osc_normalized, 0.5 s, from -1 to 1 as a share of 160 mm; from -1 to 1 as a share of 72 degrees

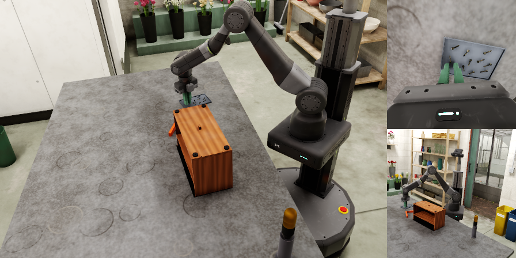R 229 -564 25, 0 -1 -100, -99 17 0, 11. Base. Camera 1167 478 867, -55 -60 -59, -69 72 -8

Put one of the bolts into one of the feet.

[0.007, -0.024, -0.038, 0.000, 0.000, 0.000, 0.81, 0.000, 0.000, 0.000]
